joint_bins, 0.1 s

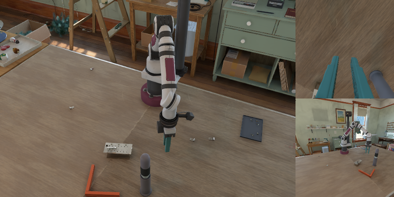R joints -31 35 96 -16 57 72, 368 219 873, 1 -1 -100, 83 57 0, 23. Camera 989 458 1718, -66 -34 -67, -45 89 -1

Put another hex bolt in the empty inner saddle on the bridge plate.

117 130 125 127 130 134 73
